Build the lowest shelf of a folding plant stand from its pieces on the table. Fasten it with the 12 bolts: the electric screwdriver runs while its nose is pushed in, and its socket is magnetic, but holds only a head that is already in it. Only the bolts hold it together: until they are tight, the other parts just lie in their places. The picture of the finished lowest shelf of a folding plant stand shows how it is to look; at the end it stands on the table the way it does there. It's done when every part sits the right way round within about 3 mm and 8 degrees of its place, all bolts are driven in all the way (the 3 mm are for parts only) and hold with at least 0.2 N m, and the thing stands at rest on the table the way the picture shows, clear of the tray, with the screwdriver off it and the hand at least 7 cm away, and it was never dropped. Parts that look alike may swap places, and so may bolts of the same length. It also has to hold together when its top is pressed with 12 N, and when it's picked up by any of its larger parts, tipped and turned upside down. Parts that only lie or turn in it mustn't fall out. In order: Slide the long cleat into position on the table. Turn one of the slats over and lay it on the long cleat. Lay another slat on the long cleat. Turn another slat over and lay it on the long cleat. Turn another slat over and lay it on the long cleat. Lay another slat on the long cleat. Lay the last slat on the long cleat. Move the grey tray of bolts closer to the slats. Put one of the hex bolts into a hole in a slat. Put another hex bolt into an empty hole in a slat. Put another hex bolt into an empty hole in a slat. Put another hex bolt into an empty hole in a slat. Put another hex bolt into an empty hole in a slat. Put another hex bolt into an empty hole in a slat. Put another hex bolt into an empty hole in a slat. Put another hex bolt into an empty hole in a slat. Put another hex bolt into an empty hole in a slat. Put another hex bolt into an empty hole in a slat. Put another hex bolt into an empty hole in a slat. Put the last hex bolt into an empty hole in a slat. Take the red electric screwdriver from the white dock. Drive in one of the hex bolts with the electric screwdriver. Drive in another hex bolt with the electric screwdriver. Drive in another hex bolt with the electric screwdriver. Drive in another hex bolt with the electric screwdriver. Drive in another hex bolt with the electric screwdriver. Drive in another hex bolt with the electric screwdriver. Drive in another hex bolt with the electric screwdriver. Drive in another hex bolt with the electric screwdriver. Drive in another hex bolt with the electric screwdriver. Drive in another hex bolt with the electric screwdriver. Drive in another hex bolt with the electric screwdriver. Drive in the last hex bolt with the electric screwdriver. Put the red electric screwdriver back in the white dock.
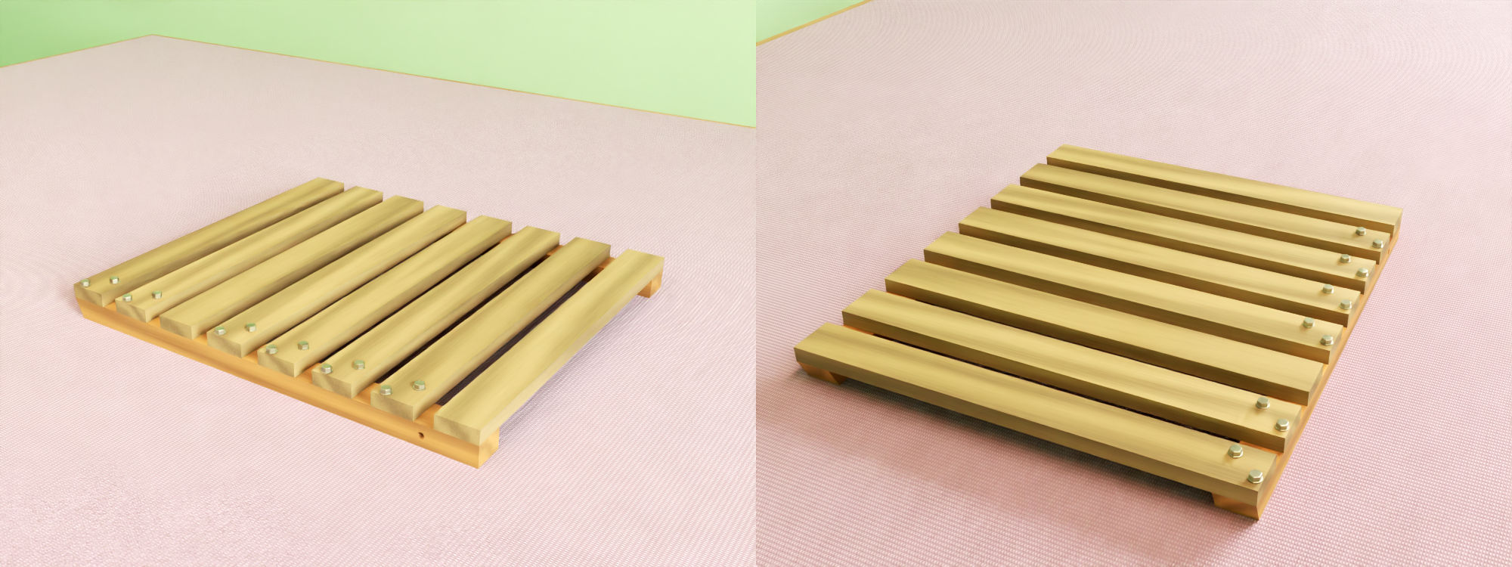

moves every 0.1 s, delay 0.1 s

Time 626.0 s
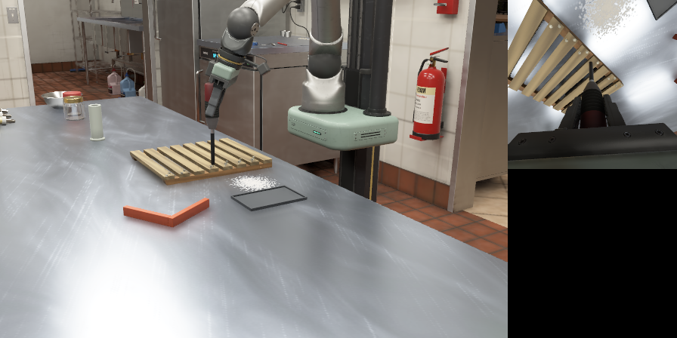C517 R473573597463593502481495402035e547480660

hold
R501504500
R500505500
R500505500
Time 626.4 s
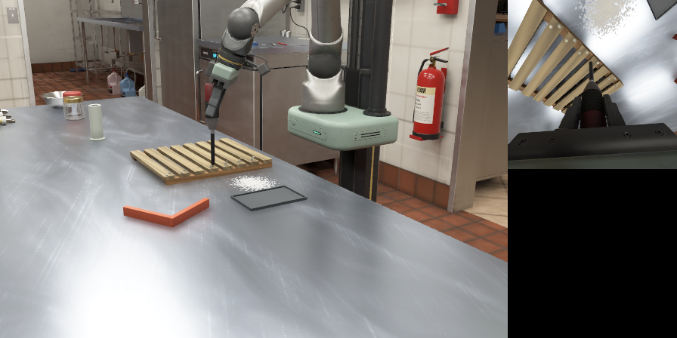C517 R473573597463593502481495402035e547480660

R500505500
R500505500
hold
hold
